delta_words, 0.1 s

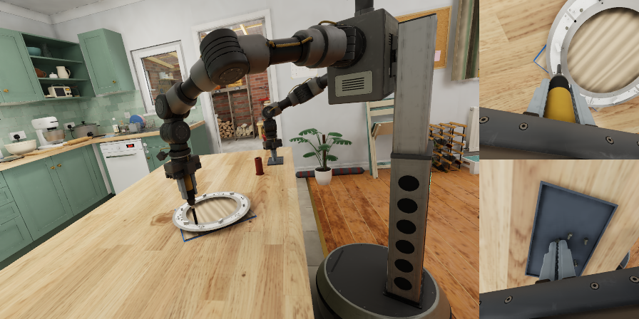R 155 425 1375, 2 100 -5, 95 0 31, 2. L -214 295 711, 1 100 0, 64 0 77, 30. Base. Camera 440, -4 28 96, 99 15 0

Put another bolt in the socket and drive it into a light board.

R up 7 ccw 1 close 2 L right 1 down 2 tipaway 0 close 29 B500500500
